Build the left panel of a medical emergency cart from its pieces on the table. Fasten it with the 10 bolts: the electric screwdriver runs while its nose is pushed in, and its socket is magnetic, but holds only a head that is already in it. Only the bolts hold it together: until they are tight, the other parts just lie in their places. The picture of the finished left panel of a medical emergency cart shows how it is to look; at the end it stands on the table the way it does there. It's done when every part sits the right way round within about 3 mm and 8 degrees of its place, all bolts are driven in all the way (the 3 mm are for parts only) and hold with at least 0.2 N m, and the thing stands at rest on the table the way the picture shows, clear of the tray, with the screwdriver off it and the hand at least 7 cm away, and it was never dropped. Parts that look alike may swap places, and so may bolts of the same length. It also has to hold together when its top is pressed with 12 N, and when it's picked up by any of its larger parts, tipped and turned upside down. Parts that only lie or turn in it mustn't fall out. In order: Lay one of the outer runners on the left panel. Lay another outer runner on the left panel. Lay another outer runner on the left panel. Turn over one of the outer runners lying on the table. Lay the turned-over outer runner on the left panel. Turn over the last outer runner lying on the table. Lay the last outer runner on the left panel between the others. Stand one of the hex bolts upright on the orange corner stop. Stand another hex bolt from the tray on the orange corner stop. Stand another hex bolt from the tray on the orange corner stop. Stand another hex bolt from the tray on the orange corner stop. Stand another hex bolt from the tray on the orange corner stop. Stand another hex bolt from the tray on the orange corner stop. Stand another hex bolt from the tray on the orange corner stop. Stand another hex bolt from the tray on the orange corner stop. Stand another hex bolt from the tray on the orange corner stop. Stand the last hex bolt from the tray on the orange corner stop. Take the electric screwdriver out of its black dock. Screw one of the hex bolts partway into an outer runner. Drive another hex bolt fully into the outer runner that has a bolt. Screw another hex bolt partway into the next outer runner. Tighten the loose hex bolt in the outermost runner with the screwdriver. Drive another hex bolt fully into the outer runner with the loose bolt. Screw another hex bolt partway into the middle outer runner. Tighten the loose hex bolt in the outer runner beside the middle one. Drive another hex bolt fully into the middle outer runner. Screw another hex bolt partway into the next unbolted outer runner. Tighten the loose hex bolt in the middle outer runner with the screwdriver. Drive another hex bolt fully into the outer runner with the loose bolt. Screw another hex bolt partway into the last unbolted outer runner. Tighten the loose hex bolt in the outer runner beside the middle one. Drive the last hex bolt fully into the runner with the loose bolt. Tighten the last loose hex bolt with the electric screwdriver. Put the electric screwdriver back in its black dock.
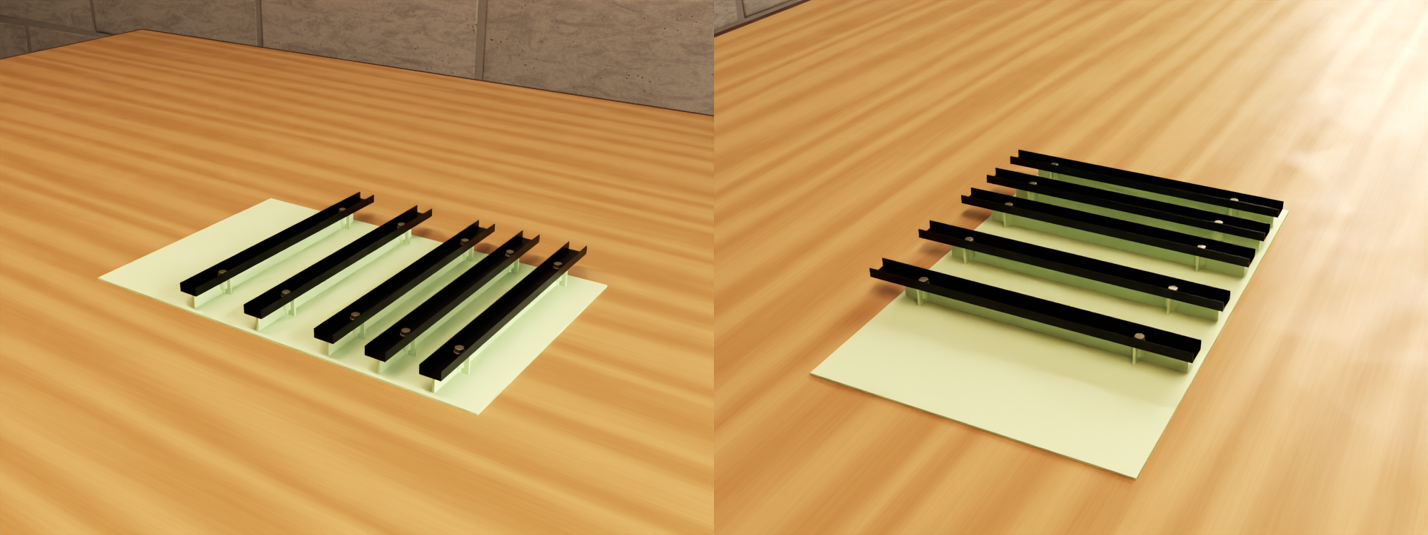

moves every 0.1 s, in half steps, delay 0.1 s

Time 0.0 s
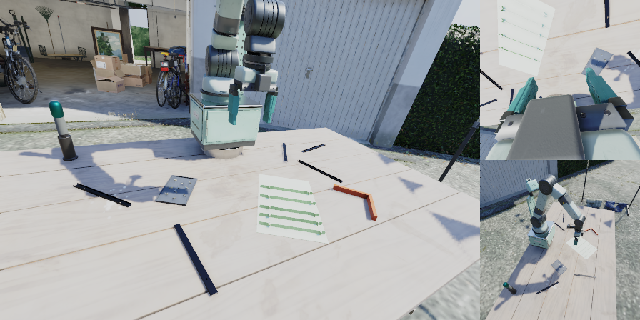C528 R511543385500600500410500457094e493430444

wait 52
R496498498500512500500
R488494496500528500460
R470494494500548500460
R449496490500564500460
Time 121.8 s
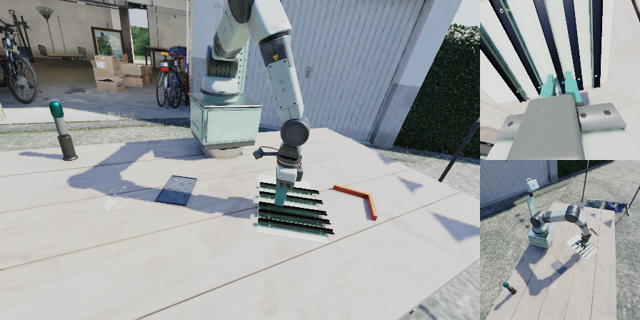C528 R538599378500600499476499403022e502470400

R408466492500546500540
R400476499502544501540
R399486501502540501540
R402490504500536500540
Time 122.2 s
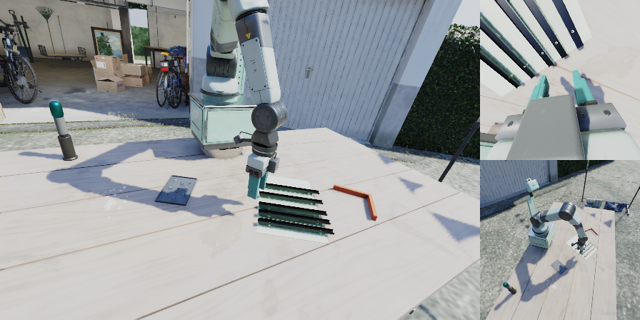C528 R519594377500600499448500414054e493463402

R399490514500536500529
R399492523500536500500
R399496523500536500500
R402502527502536501500
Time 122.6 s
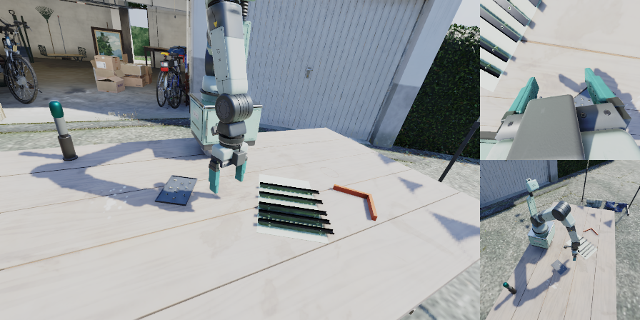C528 R494592382500600499424500435090e479457407

R402506534502538501500
R405506538500540500500
R411504536500542500500
R418506535502542501500
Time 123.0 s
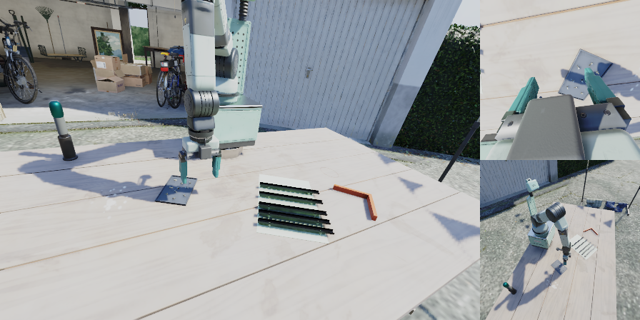C528 R473593390500600500408500461090e469455409

R437510531502538501500
R455512527500534500500
R472514520499528502500
R486516511499518502500
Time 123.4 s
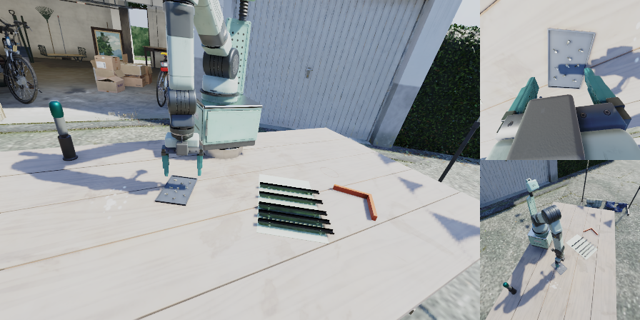C528 R463595395500600500401500484090e463456410

R495516506500508500500
R498512504
R497506501
R500504500
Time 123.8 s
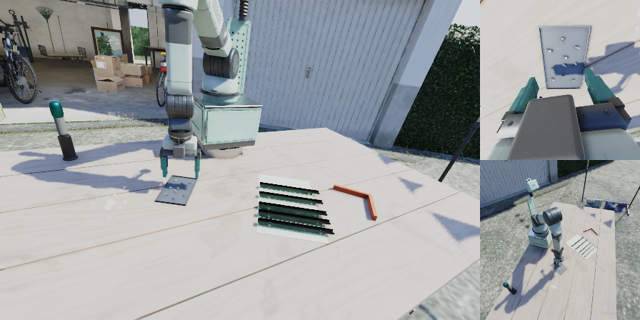C528 R462598397500600500400500490090e463458408

R500502500
hold
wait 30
R501498498502496501460
R500494496503484504460
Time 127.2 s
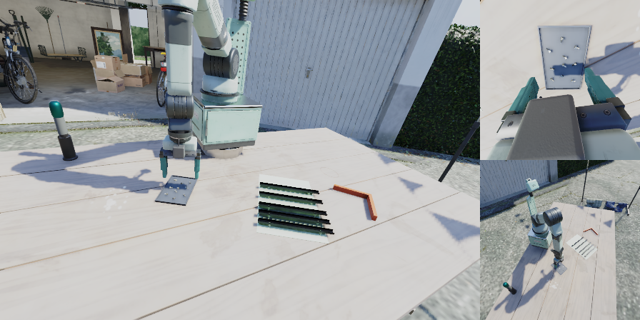C528 R462598397500600500401500489090e464459408

R501492489504466504460
R503496481506448505460
R505502476509440504460
R506510474511438505462
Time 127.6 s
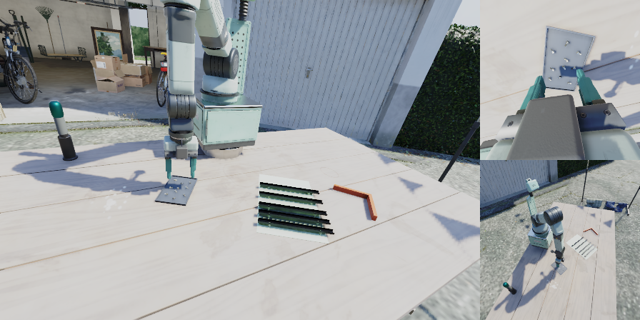C528 R462597393496600503408498460050e465459407

R504516478509444504500
R506520483507454504500
R503522490507466504500
R501520494504480502500
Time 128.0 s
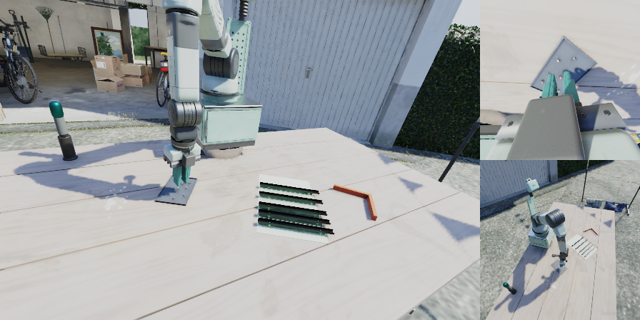C528 R463601389491599508431499428017e466464403

R501518498503490499500
R503514499
R502510501
R499506502
